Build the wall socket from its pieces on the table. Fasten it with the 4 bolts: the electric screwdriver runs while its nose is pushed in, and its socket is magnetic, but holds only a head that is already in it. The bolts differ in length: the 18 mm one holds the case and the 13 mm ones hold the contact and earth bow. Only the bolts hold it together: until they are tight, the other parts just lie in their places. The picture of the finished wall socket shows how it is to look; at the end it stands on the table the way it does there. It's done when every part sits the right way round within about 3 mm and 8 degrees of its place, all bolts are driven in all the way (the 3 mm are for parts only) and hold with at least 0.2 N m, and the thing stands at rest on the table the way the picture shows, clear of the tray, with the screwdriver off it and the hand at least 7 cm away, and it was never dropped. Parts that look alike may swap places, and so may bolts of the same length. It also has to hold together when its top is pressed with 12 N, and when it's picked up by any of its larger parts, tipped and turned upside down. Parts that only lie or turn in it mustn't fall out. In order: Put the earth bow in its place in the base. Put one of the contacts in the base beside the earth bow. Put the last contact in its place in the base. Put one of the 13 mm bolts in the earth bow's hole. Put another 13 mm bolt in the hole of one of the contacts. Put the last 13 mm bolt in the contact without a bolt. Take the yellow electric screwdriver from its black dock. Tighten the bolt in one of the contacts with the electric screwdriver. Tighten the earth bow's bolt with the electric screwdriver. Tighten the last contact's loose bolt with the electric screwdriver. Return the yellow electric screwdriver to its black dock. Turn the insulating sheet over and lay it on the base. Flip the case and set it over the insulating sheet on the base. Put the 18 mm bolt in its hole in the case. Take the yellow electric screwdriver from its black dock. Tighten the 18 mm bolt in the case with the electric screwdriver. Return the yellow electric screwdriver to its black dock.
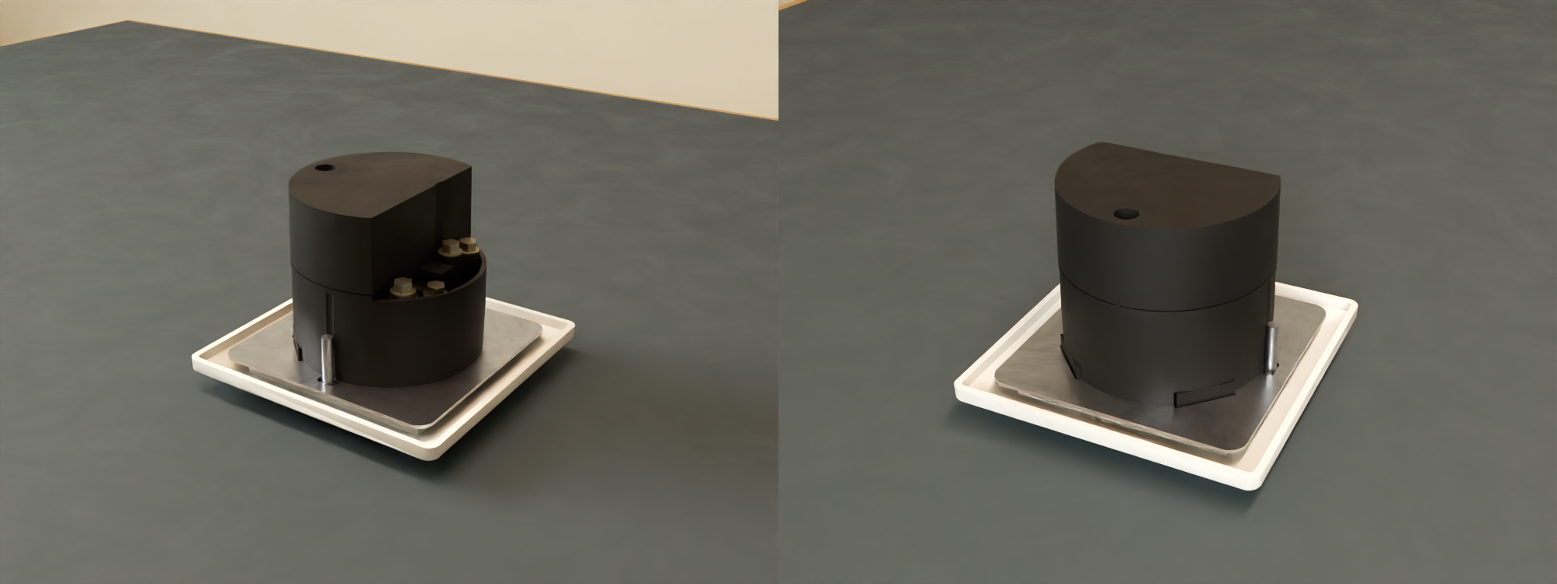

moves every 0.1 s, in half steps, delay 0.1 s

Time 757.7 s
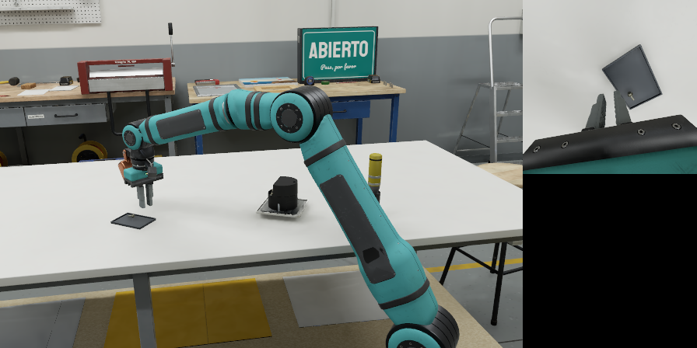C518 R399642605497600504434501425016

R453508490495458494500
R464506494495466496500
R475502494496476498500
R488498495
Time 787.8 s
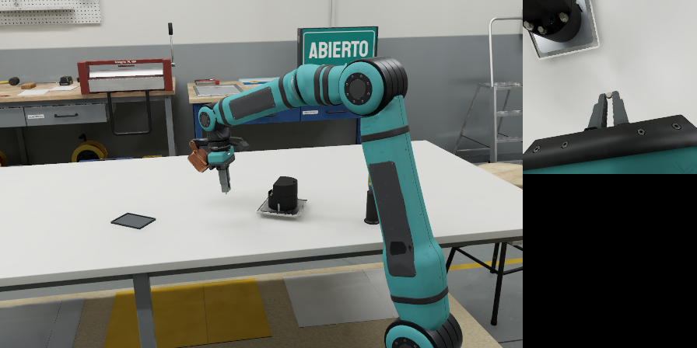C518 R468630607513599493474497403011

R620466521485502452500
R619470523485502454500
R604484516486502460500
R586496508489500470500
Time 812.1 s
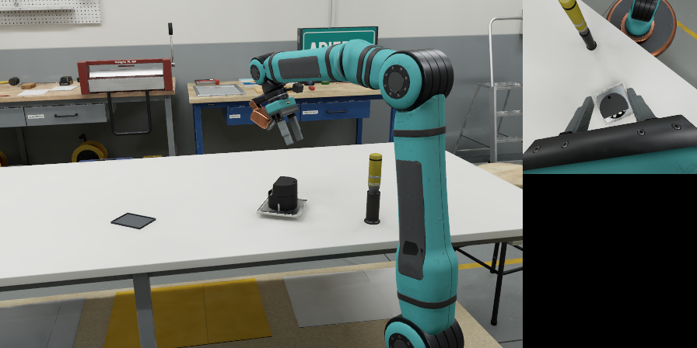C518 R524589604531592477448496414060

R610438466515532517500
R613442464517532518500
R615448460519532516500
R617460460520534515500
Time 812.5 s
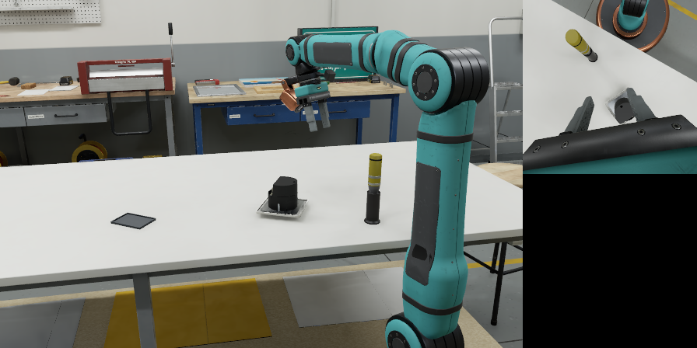C518 R540580600519596480435497424060

R617474463522534515500
R616496467520532514500
R612524470520530513500
R605554470518528510500
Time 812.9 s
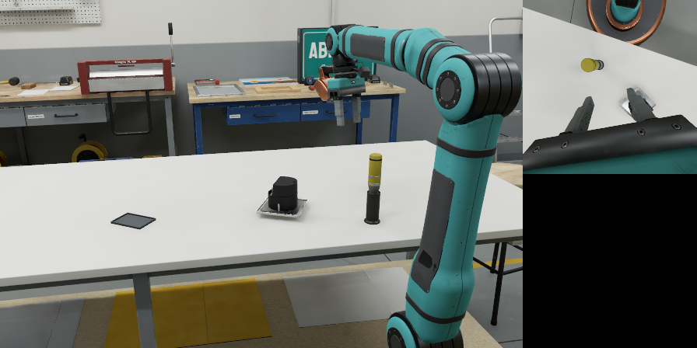C518 R560577594507599489422498438060

R588580474517524508500
R571588479514518505500
R548576488511512502500
R530554493507508500500
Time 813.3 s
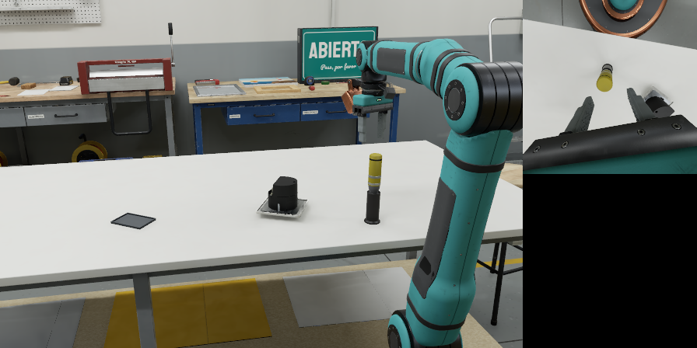C518 R574589589501600497414499449060

R514530496504504500500
hold
hold
hold
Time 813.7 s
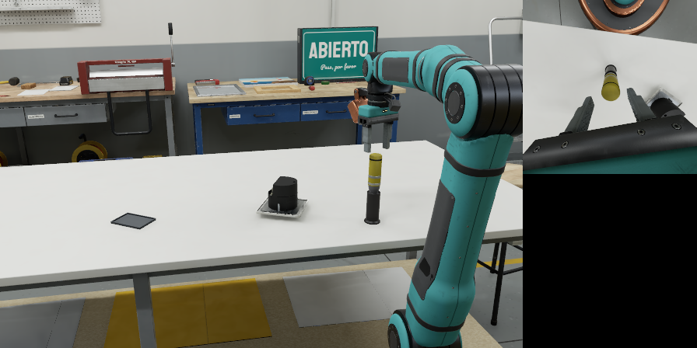C518 R577595589500600500413500451060

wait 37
R501500498500500500492
R499508497
R499522497
R497544496
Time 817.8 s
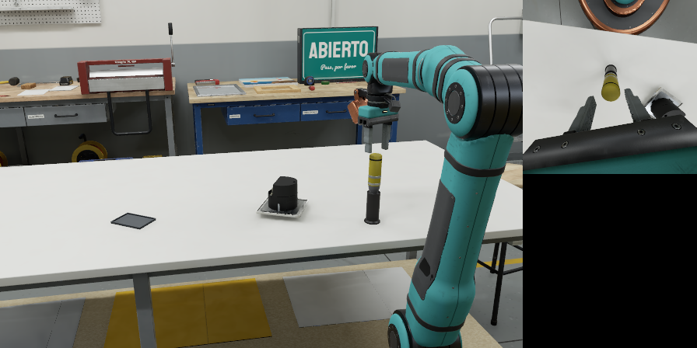C518 R577596589500600500413500451052

R497564496499500502496
R498574495
R498576495
R498564495
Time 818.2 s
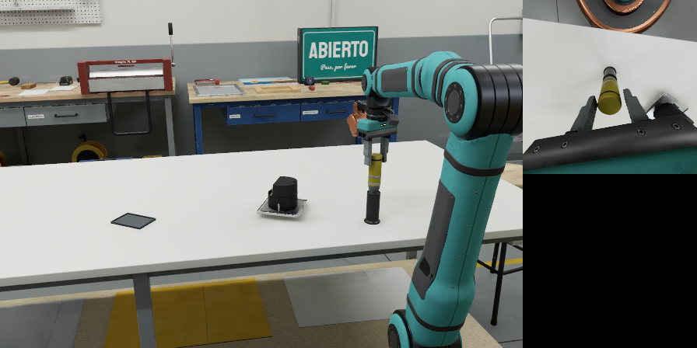C518 R577608589500600499413499451048

R499550497502500501500
R498534499
R499522502
R500512500
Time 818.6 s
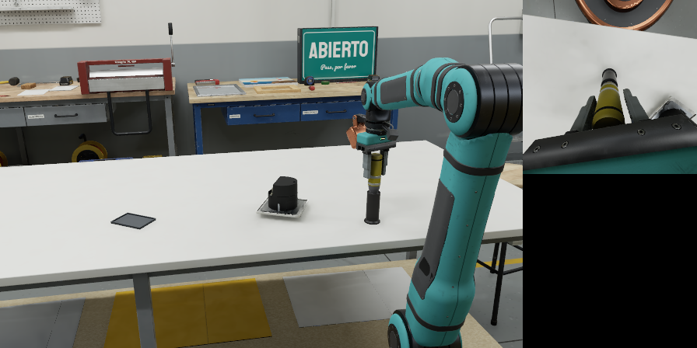C518 R576615589499600500413499451048

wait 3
R501498498500500500497
hold
R501498498500500500460
hold
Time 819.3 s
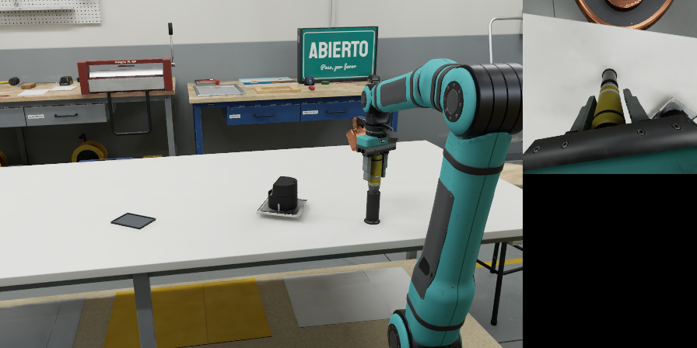C518 R576616589499600500413499451048

hold
R498498499500500500460
R498498499500500500490
R498498499500500500490
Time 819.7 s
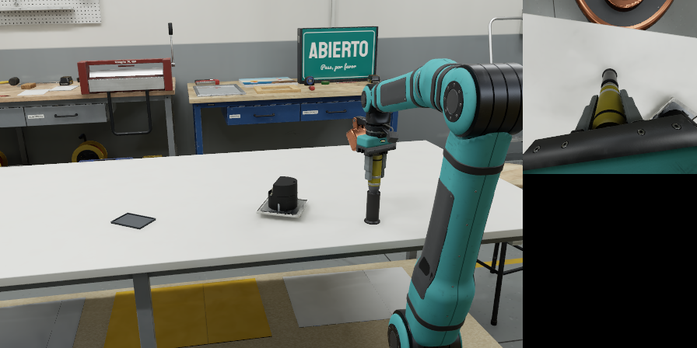C518 R576616589499600500413499451037

R498490499500500500490
R497478498
R497454498
R499428497
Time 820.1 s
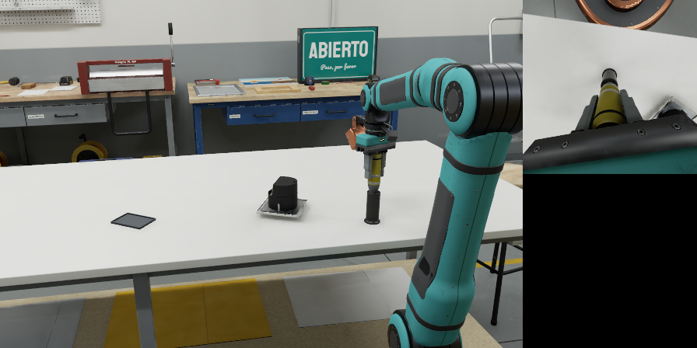C518 R576615589500600500413499451037

R504404497
R506390497
R505386496
R502388497
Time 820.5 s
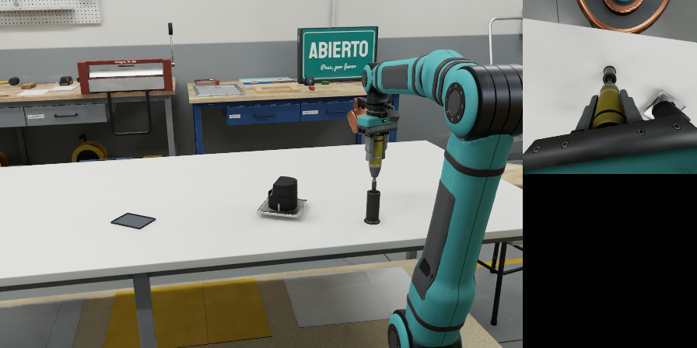C518 R577599589499600500413499451037

R500402500
R500424500
R502450501
R501472498
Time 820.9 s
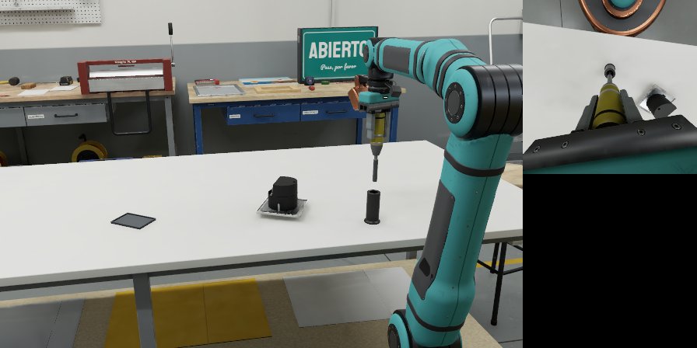C518 R577584589499600500413499451037

hold
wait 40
R498496499
R488492500
R474490506
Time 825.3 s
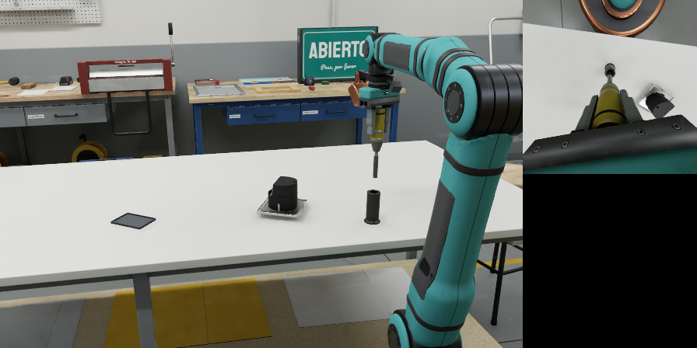C518 R577582589499600500413499451037

R445488513
R418488520
R395490528
R380496534
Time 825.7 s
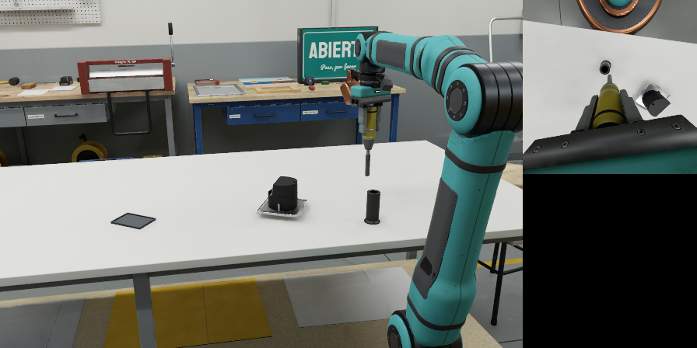C518 R569581591500600500413500451037

R375500535501500503500
R374502532
R374502528
R373504525
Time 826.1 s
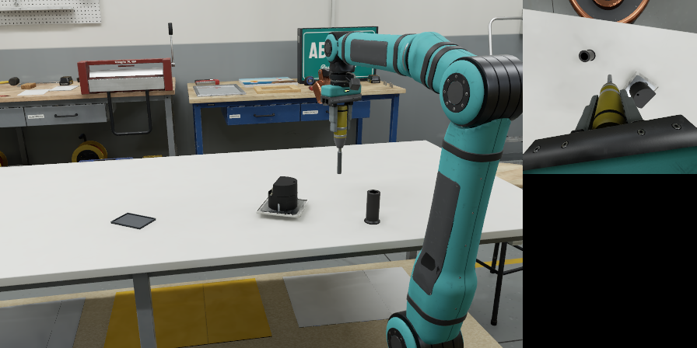C518 R549581597500600500413500451037

R373508525
R372510527502500501500
R374512528
R374512528
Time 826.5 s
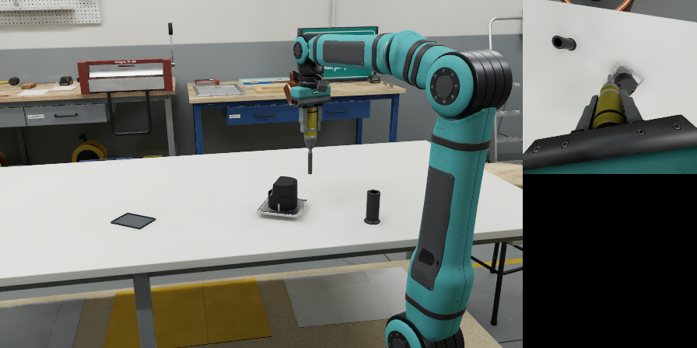C518 R527583602500600500413500451037

R381516525
R389522522
R418532516
R448538510
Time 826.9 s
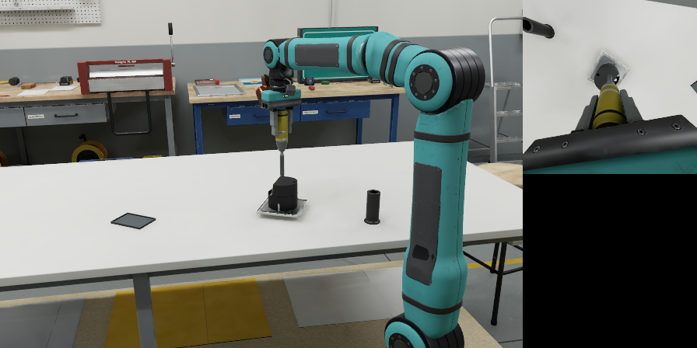C518 R505587607500600501413500451037

R477534503
R495524502
R500514500
R503506499
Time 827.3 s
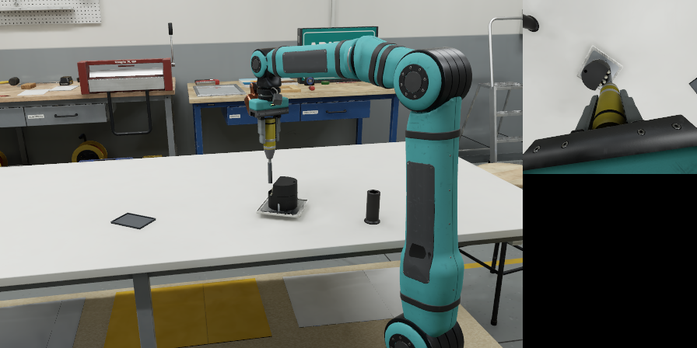C518 R500593608499600501413500451037

R502502501
hold
hold
hold
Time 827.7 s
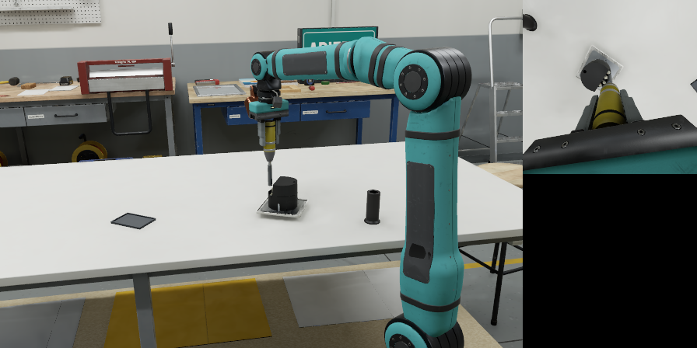C518 R500594608499600501413500451037

R503494499
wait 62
R503498499
R504500505
R506502506
R508502507
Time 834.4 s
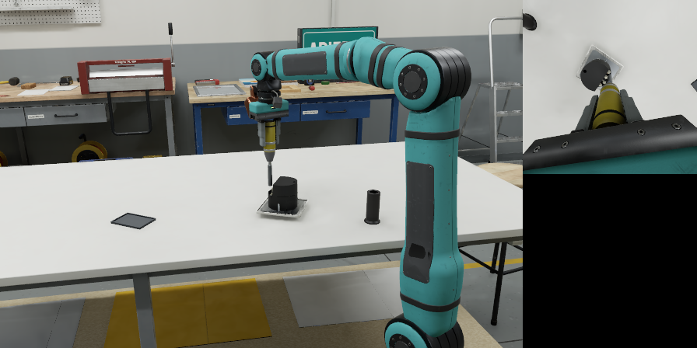C518 R500595609499600501413500451037

R509500505
R509500505
R509500505
R509502508
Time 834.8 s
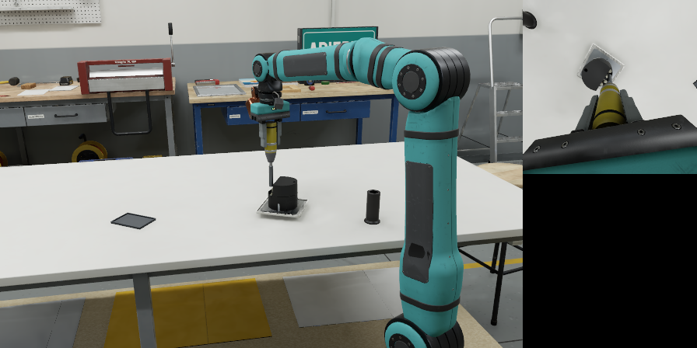C518 R501595610499600501413500451037

R509502505
R508502502
R505502498
R505500498
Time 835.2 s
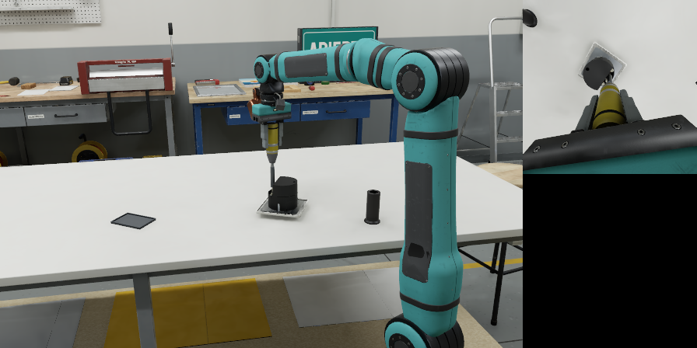C518 R502597611499600501413500451037

R505502498
R503502499
R503504499
hold
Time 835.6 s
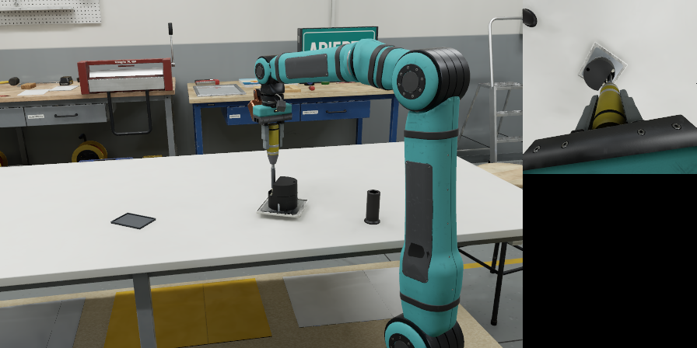C518 R502597611499600501413500451037

R503506499
R501506498
R501506498
R501506498
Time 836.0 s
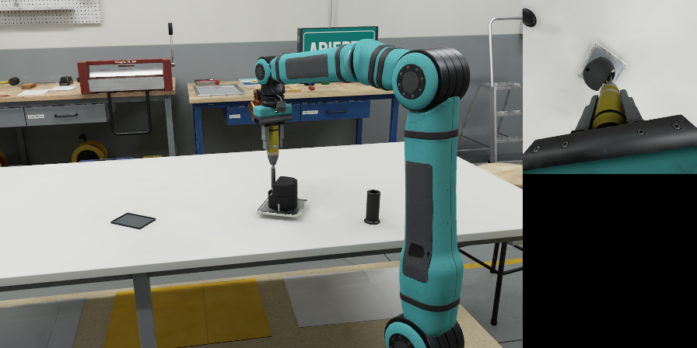C518 R502598611499600501413499451037

hold
R501502498
hold
R501504498
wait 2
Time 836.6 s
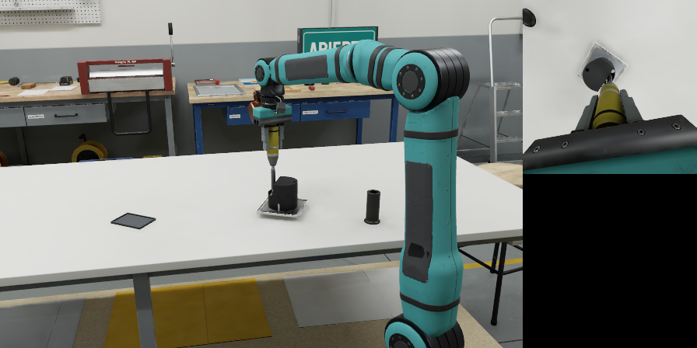C518 R502599611499600501413500451037

hold
R504504497
hold
R503504499
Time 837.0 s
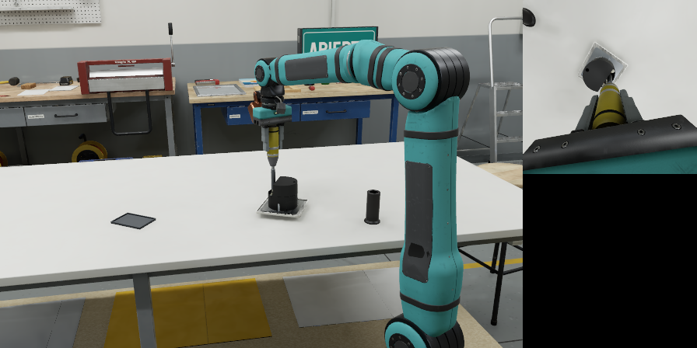C518 R502599611499600501413500451037

hold
R500504500
hold
R501502498
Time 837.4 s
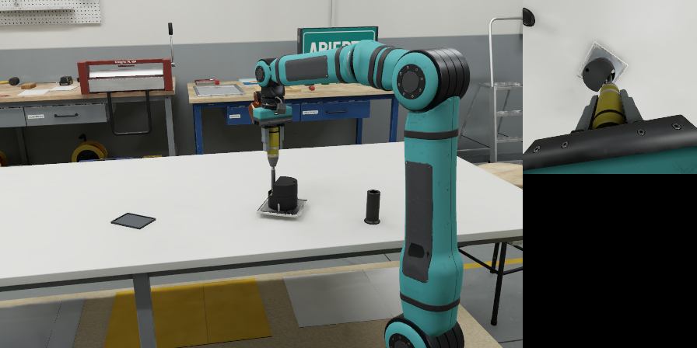C518 R502599611499600501413499451037

hold
hold
R501502498
hold
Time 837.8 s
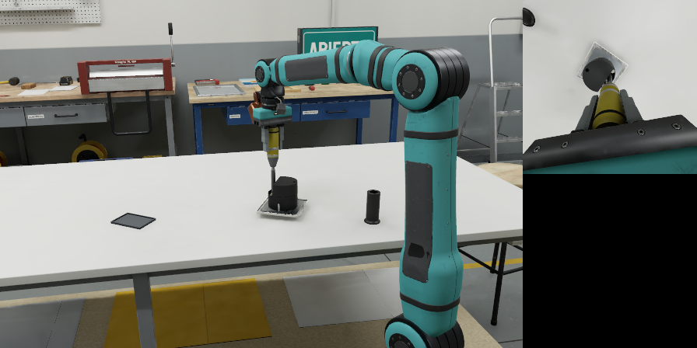C518 R502599611499600501413500451037

R501504498
hold
hold
hold
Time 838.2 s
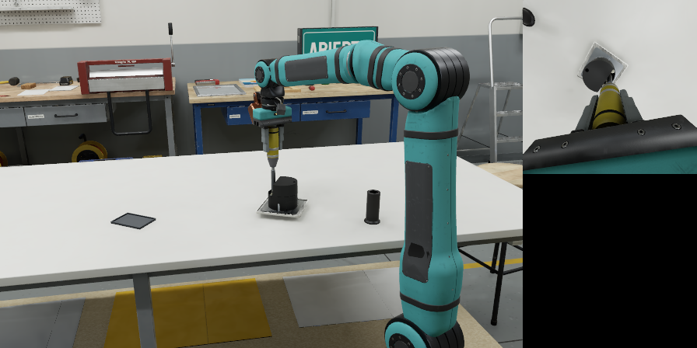C518 R502600611499600501413500451037

hold
R501502498
R501504498
R503504499
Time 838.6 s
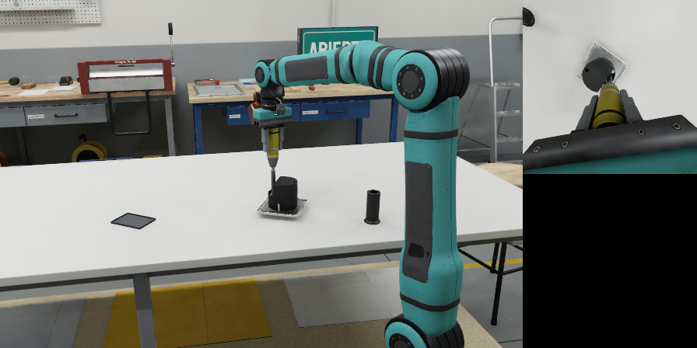C518 R502600611499600501413500451037

hold
hold
hold
hold
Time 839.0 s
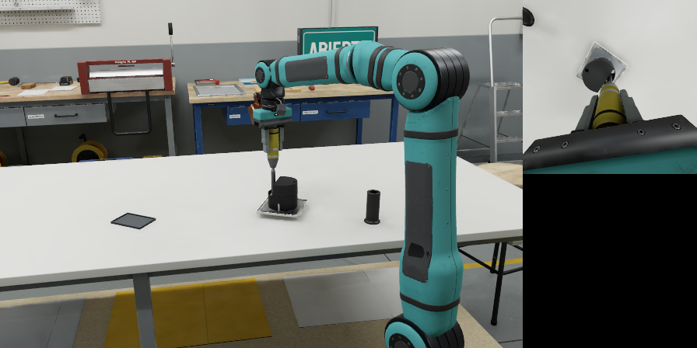C518 R502600611499600501413499451037

hold
R504504497
hold
R504504497
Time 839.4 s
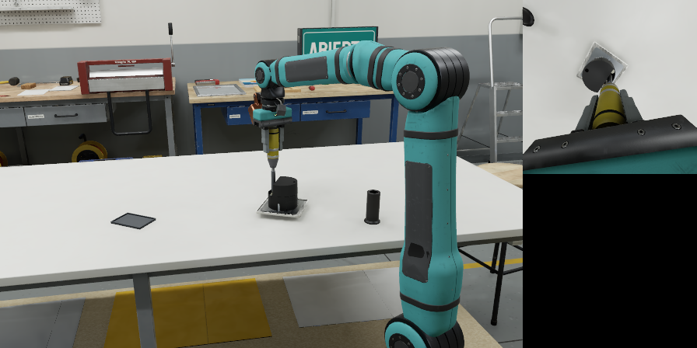C518 R502600611499600501413499451037

hold
R503504499
R501504498
R502506497
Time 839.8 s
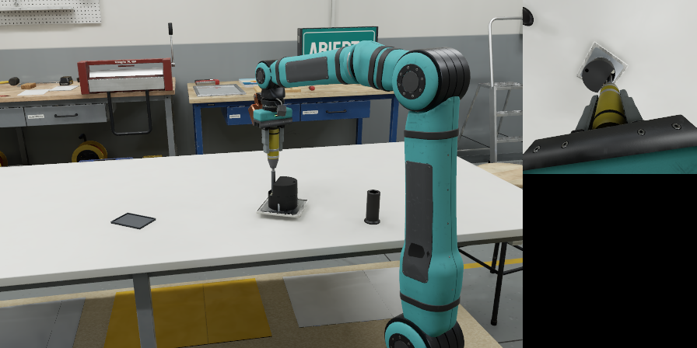C518 R503601611499600501413499451037

hold
hold
hold
hold
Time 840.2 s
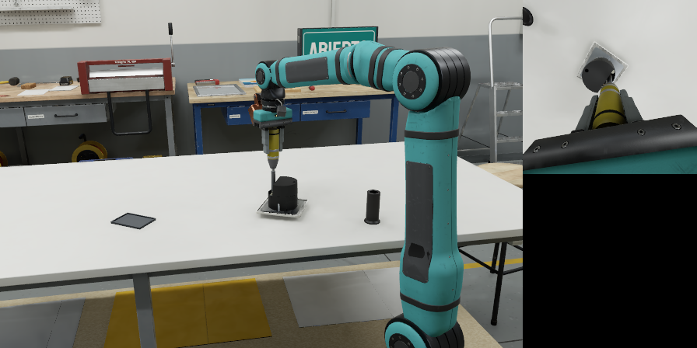C518 R503601611499600501413499451037

R501506498
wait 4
R501506498
hold
hold
hold
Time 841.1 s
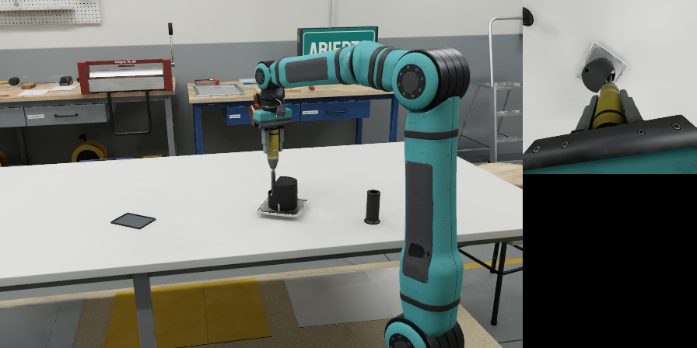C518 R502601611499600501413500451037

hold
hold
hold
hold
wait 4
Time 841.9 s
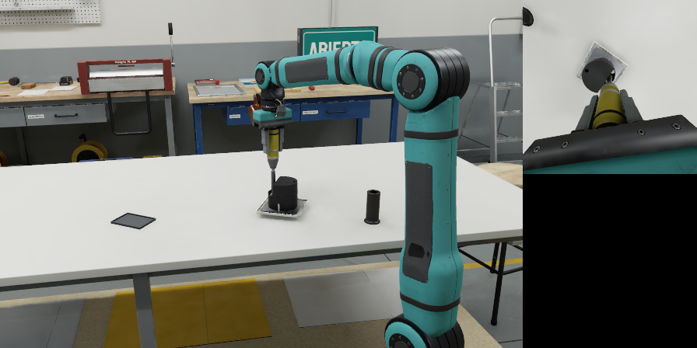C518 R502601611499600501413500451037

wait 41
R501502498
R502498497
R501490498
R499480497
R498466499
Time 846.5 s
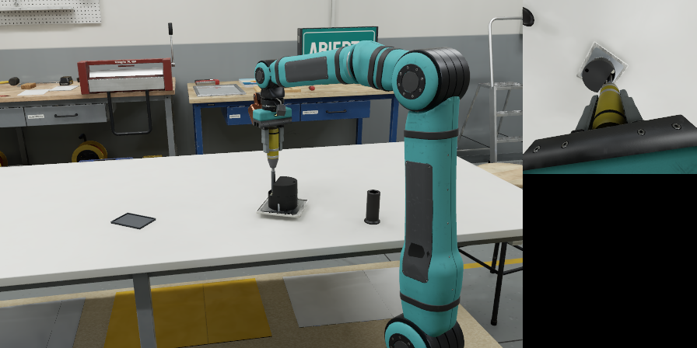C518 R502600611499600501413500451037

R499446497
R507418495
R524402490
R548394488
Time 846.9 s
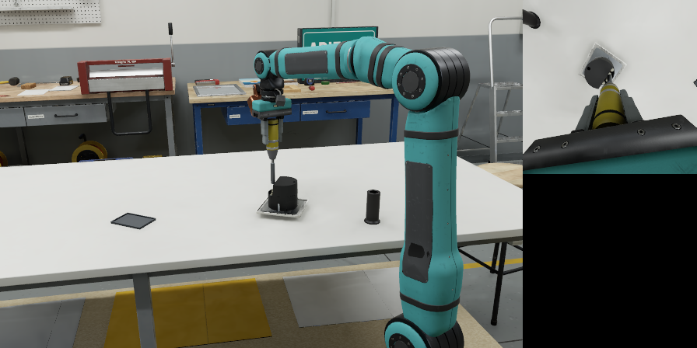C518 R502591611499600501413500451037

R573400481
R597414474
R614428465
R625446460
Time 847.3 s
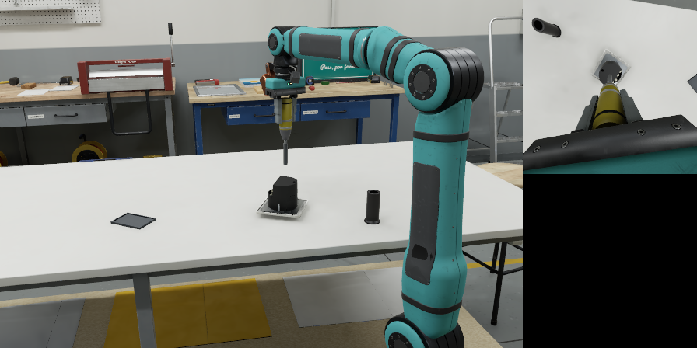C518 R514576608499600501413499451037

R635462456
R636476457
R638486458
R636492457
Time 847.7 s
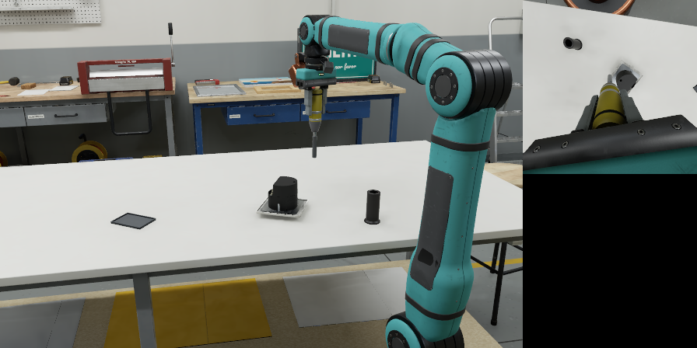C518 R536570601498600501413499451037

R635498456
R630510460
R622526463
R611550466
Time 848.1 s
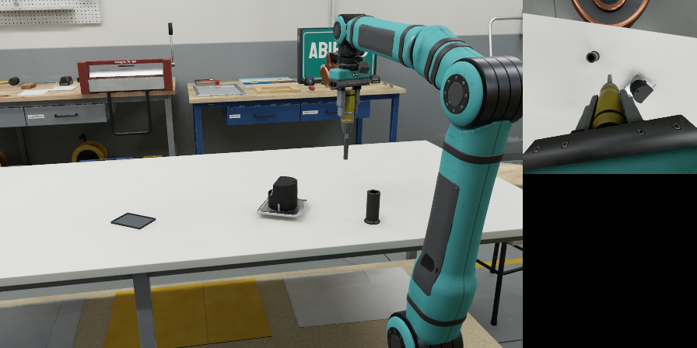C518 R559570594498600501413499451037

R596568469
R572578474
R546578482
R525574489
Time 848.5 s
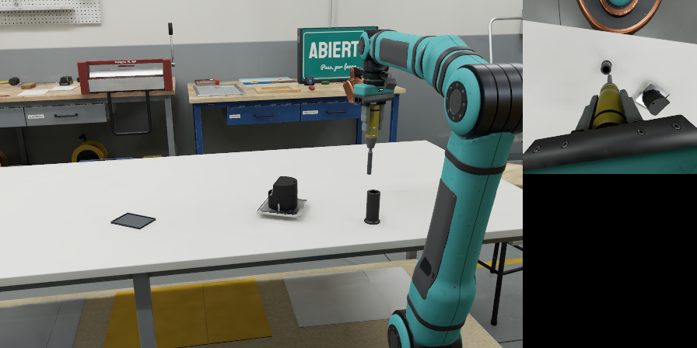C518 R575584589499600501413499451037

R511574492
R503578495501500498500
R501584498
R503592499
